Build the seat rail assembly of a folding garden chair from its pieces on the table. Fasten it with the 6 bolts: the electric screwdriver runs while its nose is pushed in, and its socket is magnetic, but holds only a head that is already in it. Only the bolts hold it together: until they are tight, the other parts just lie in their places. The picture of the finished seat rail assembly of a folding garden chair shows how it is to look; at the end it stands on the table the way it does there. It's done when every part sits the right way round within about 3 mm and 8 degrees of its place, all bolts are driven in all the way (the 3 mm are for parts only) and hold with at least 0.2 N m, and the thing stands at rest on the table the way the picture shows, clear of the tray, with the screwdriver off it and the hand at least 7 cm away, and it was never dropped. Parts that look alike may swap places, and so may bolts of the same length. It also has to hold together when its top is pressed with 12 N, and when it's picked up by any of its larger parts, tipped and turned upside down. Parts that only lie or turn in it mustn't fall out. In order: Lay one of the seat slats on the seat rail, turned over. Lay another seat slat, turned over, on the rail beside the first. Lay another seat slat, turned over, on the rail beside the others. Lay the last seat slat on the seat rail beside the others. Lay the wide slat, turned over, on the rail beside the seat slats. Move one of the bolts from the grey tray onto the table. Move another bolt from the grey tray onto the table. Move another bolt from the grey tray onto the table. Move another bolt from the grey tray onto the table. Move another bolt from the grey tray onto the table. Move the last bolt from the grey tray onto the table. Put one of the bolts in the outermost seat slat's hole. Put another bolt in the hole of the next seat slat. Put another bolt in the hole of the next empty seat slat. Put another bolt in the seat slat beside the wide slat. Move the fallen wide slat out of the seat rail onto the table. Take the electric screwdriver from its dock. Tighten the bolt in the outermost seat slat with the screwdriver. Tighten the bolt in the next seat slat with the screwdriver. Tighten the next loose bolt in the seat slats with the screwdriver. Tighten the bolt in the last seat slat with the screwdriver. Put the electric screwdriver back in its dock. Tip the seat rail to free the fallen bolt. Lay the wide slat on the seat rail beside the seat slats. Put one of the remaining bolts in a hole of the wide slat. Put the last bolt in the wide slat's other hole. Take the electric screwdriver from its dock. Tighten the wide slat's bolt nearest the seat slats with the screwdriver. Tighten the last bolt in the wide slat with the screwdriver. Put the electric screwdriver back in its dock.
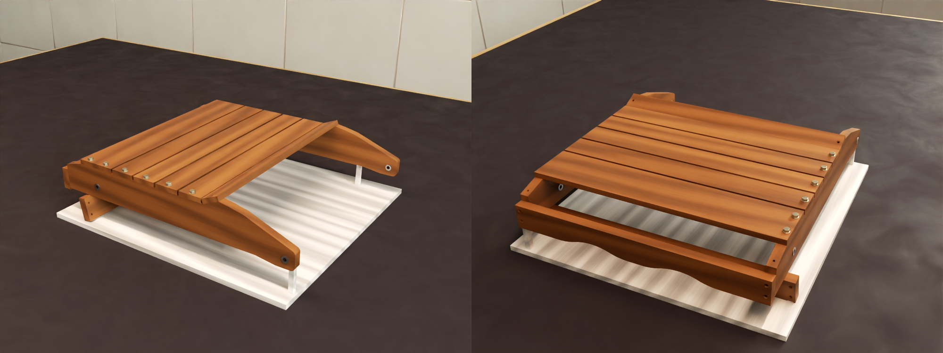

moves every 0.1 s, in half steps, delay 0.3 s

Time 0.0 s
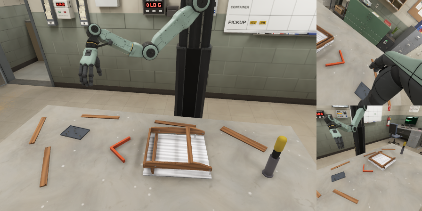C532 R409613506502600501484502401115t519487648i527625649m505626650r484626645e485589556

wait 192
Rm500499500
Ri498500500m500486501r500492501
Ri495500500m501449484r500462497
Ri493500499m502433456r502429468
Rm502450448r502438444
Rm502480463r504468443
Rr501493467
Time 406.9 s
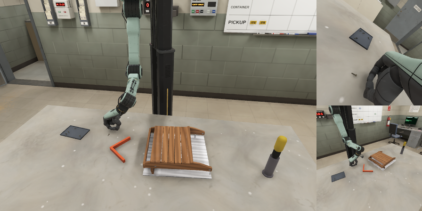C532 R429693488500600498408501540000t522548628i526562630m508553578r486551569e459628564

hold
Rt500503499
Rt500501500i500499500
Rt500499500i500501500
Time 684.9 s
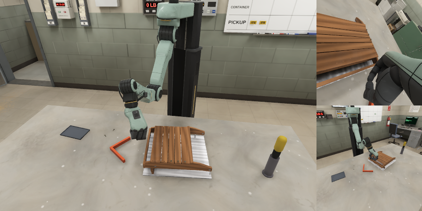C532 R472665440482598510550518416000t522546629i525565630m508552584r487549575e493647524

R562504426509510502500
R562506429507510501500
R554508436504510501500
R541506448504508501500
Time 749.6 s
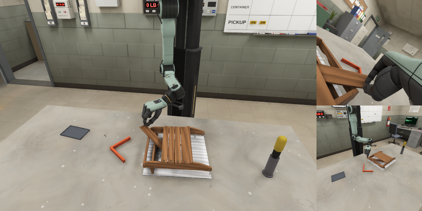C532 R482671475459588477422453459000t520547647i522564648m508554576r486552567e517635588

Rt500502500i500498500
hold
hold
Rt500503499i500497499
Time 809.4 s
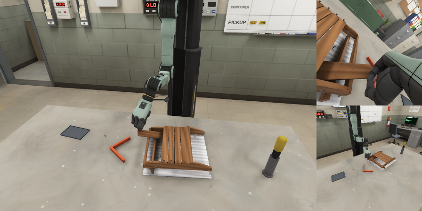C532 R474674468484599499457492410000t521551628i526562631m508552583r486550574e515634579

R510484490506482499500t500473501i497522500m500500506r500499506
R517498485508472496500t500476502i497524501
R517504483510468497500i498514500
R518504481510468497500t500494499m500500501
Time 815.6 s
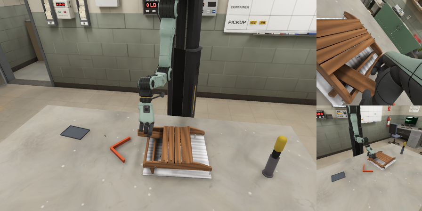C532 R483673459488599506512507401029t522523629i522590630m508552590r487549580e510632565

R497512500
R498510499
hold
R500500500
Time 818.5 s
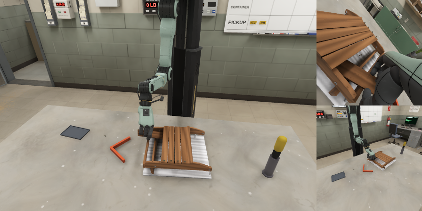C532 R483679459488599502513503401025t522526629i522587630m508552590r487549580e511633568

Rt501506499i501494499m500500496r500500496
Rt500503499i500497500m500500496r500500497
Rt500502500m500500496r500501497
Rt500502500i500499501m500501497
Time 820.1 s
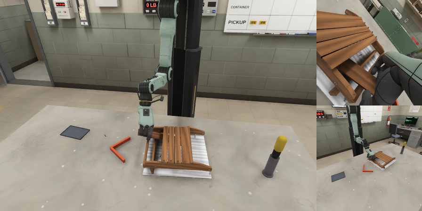C532 R483678459488599502513503401031t522522628i522591630m508552589r487548580e511633568

hold
hold
Ri500499500
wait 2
Ri500499500
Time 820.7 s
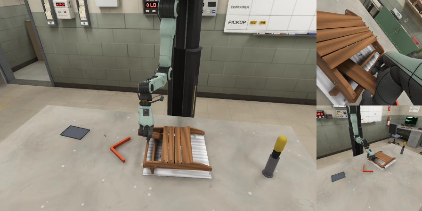C532 R483678459488599502513503401030t522523629i522591630m508552589r487548580e511633568

hold
hold
hold
hold
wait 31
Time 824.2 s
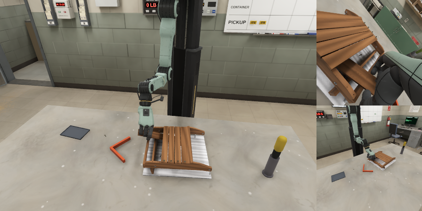C532 R483678459488599502513503401030t522523629i522591630m508552589r487548580e511633568

hold
hold
hold
hold
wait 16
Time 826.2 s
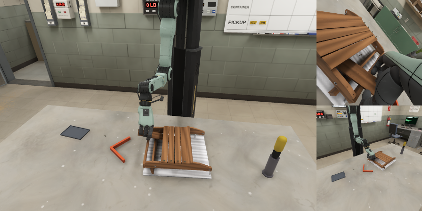C532 R483678459488599502513504401030t522523629i522591630m508552589r487548580e511633568

hold
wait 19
R502496501
R503492500
R506490499500506500500
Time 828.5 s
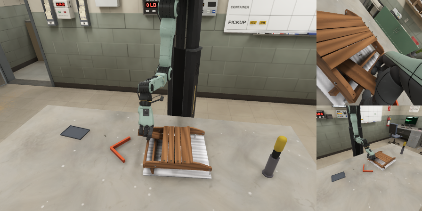C532 R483678459488599502513503401030t522523629i522591630m508552589r487548580e511633568

R508490499500512500500
R510496500501514498500
R508502499501514498500
R504506498500508500500
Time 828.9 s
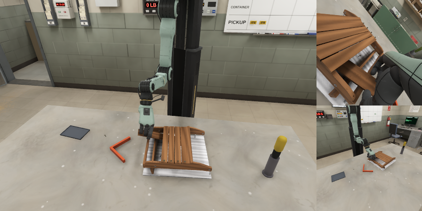C532 R484677459488599502510504401029t522523629i522590630m508552589r487548580e511633568

R500508500
R498508503
R499506502
hold
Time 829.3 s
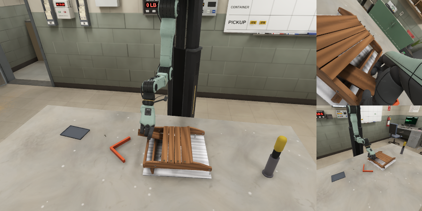C532 R485677459489599504502504400029t522523629i522590630m508552589r487548580e512633569

R498500499
hold
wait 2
Rt500503500i500497500
Rt501505500i501495500
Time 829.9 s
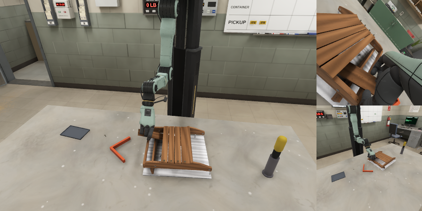C532 R485678459488599504502504400029t522523629i522590630m508552589r487548580e512633569

Ri501495500
Rt500500499i500498500
Rt500503499i501495499m500500498r500501498
Rt500505498i501494498m500500496r500500496
Rt500506499
Rt500507499i500493498m500500496r500500496
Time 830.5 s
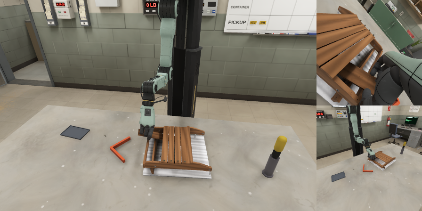C532 R485678459488599504502504400025t522525629i522586631m508552589r487548580e512633569

R500502500m500500496r500500497
Rt500507498i501492498m500500496r500500497
Rt500508498i501491498m500500496r500501497
Rt500509497i501491497m500500496r500501497
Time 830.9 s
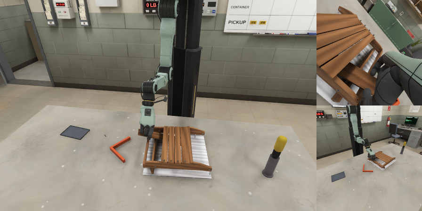C532 R485678459488599504502504400024t522526629i522585630m508552584r487549575e512633569

R497502500m500500496r500501497
R493500499500504500500m500501497r500501497
R487498497500508500500
R481496498499508502500m500501499r500501498
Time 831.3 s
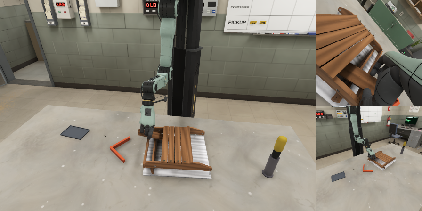C532 R485678459488599503502504400023t522526629i522585630m508552579r487549571e512633569

R480492499497508500500t500505500i500496500r500502499
R476490504497508498500
R472490506497508498500t500503500i500497500
R471492505498508499500t500504500i500496500
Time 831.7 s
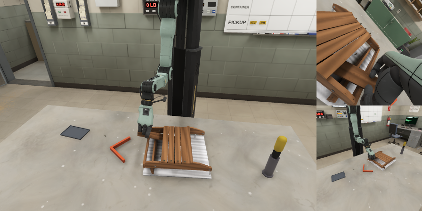C532 R482677459488599503497503400011t522535626i524576627m508554576r486551568e512633568

R504500498500498500500t501504499i501496500
R515504497t501504499i501496500
Rt500504499i500496500
Rt500504500i500496500
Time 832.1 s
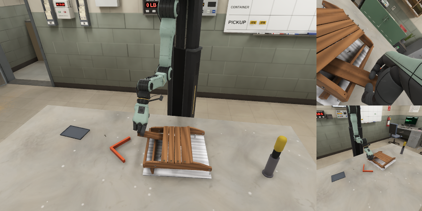C532 R476675460490599502492501400004t522540627i524572628m508554576r487552567e511633569

Rt500504500i500496500
Rt500504499i500496499
Rt500504499i501496499
Rt500504499i500496499
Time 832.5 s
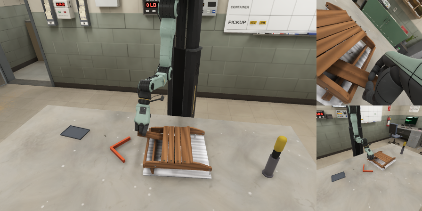C532 R478676459490599502494502400000t523545626i525566628m508554576r487552567e511633569

Ri500497500
Rt500504499i500496499
Ri501496499
Rt501505499i501495498
hold
Rt501505499
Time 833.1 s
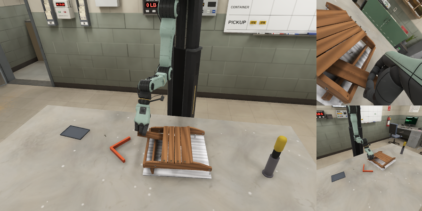C532 R478676459490599502494502400000t523548626i525563628m508554576r487552567e511633569

Ri501495498
hold
Rt501505498
hold
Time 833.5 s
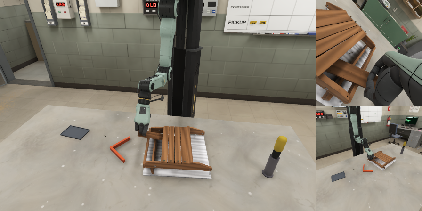C532 R478676459490599502494502400000t523549626i526562629m508554576r487552567e511633569

Ri500495498
Rt501505498
hold
Rt501506498i501494497
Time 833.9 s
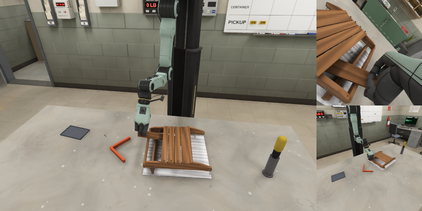C532 R478676459490599502494502400000t523550627i526561629m508554576r487552567e511633569

hold
hold
Ri501495497
Rr500499500
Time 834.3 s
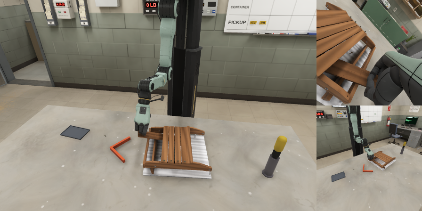C532 R478676459490599502494502400000t522551627i526561629m508554576r487552567e511633569

hold
Rt502505499i501496498m500500501r500499501
hold
Rt502504499
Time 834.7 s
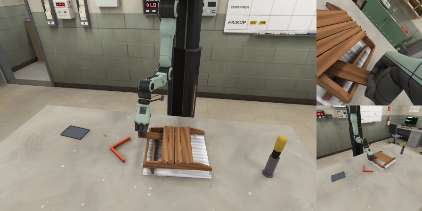C532 R478676459490599502494502400000t521551627i526560629m508554576r487552568e511633569

Rt502503499i500497498m500500501r500500501
Rm500500502r500499502
hold
Rt502505498i501496498
Rt502507498i501494497
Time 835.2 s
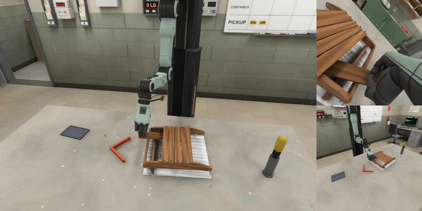C532 R478676459490599502494502400000t521551627i526561630m508554577r487551568e511633569

Rt502506498m500500499r500501499
Rt502503499i501497498
R502500501m500499501r500500501
R502496501t503508496i501493495m500499502r500499502
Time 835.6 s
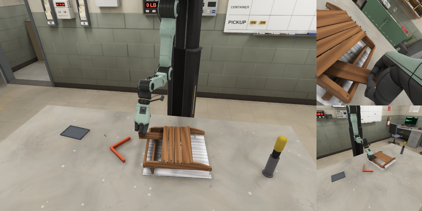C532 R478676459490599502494502400000t521551628i525561630m508554579r487550570e511633569

R503490500i501492495m500499502r500499502
R504486498t502498500i500503499m500500503r500499503
R508484499503500500500t501485500i497520501m500500506r500499506
R521486499507494501500t500473503i496526501m500500505r500499507
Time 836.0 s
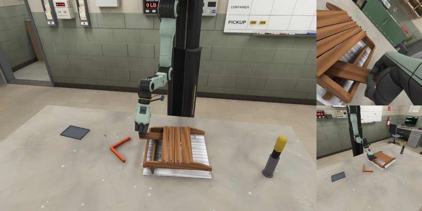C532 R479675460490599502494502400000t521551627i525561630m508553580r487550571e511633569

R531488497509490502500t500476503i498519501r500499506
R528494497507492501500t500486502i499511500m500500504
R520500498506494499500t500494499r500500501
hold
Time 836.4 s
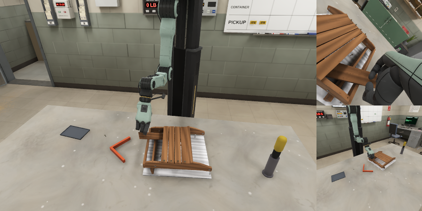C532 R481672459489599504496504400009t522537628i523579631m508552585r487549577e511633568

Rt500499499
R500500500
hold
hold
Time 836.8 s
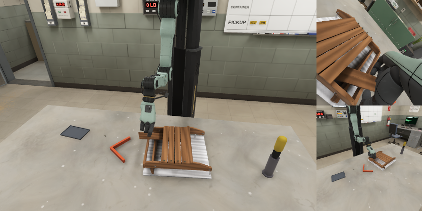C532 R486672459489599508500508400029t521523629i522589631m508552589r487548580e511632566

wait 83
R500496500
R499486502
R497472500
R494456501502500501500
R492446501
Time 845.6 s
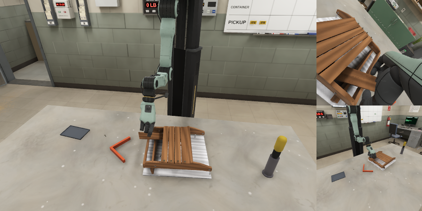C532 R486671459489599508500508400029t522523629i522589631m508552589r487548580e511632565

R492448501
R493458499
R494472501
R497484500
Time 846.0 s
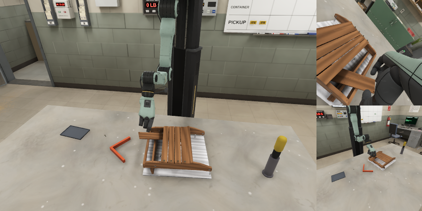C532 R484662459488599508500508400029t522523629i522589631m508552589r487548580e510632563

hold
R498498499
hold
hold
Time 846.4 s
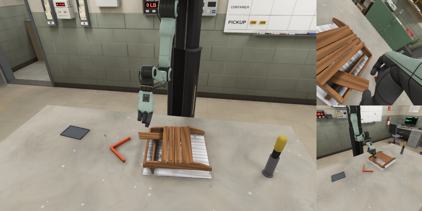C532 R483656459488599508500508400029t522523629i522589631m508552589r487548580e509631561

hold
Rt500499503i499503504
Rt501492513i498512514
Rt501479519i497525518
Rt500470514i499525512
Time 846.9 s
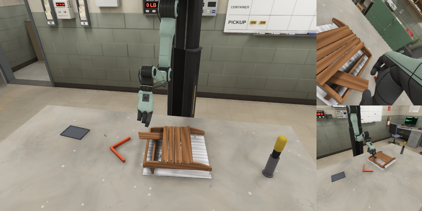C532 R483656459488599509500509400029t522523629i522590631m508552589r487548580e509631560

Rt498475505i500519502
Rt498486500i501509499
Rt498494499
hold
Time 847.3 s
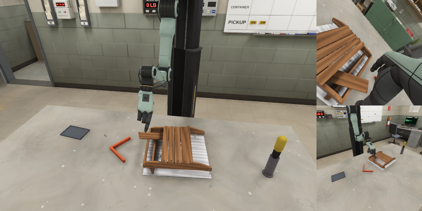C532 R483656459488599509500509400070t522496649i519619650m508552589r487548580e509631560

hold
Rt500505501i500497501
Rt500509501i500494501
Rt500511501i500491501
Rt500510500i500490500
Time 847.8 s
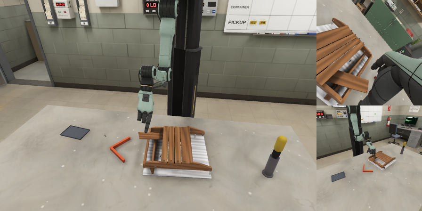C532 R483656459488599509500509400083t520487647i520625648m508552589r487548580e509631560

Rt499510500i499490500
Rt499510500i499490500
Rt500511500i500490500
Rt500511500i500490500
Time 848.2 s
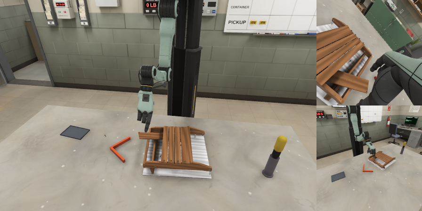C532 R483656459488599509500509400068t520498649i520616650m508552589r487548580e509631560

Rt500510500i500490500
Rt500510500i500490500
Rt500509500i500489500
Rt500509500i500489500
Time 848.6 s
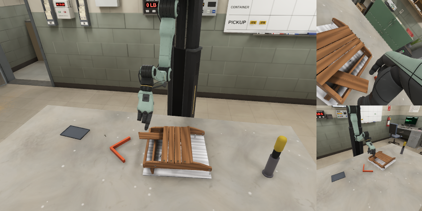C532 R483656459488599509500509400048t519511649i519603650m508552589r487548580e509631560

Rt500509500i501490500
Rt500504500i500495500
Rt500503500i500496500
Rt500502499
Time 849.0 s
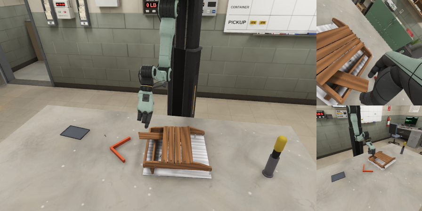C532 R483656459488599509500509400027t519524649i519587650m508552589r487548580e509631560

Rt501512497i502487497m500500498r500500498
Rt502522494i504478493m500500496r500500496
Rt502521494i503480493
Rt499491503i498512503m500500503r500500502
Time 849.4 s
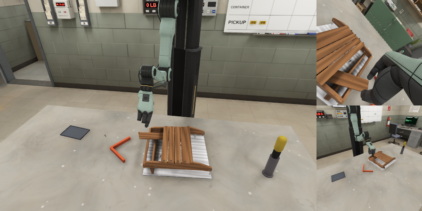C532 R483656459488599509500509400019t519529649i520582650m508552589r487548580e509631560

Rm500500503
hold
Rm499500501
hold
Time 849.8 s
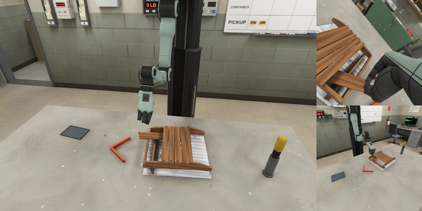C532 R483656459488599509500509400000t521546645i523566646m508552586r487548577e509631560

R500500500498502499500m500500501
R499500502499508494500
R495500503500514487500
R489500504501526480500
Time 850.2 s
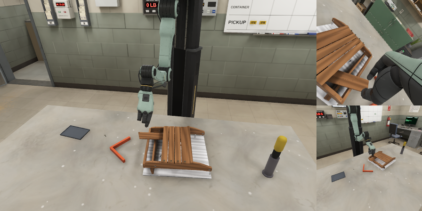C532 R483656459488599509500509400016t519532649i520580650m508552589r487548580e509631560

R485502506501536473500
R484504507499540469500
R485504509499542469500
R485504509499542469500
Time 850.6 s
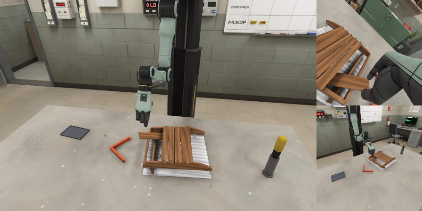C532 R483656460499600509489509401016t519531649i520581650m508552590r487548580e508631560

R485504509501542467500
R484504510501542467500
R484504510499542469500
R486506512499540469500
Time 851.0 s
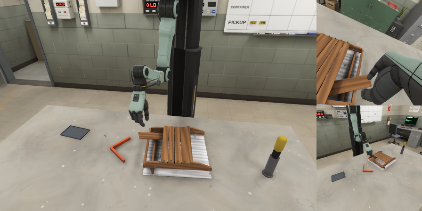C532 R480656462525597505461515409016t519531649i520581650m508552590r487548580e506631561

R486506512499540469500
R486506512501542470500
R487506510502542468500
R488506511501542467500
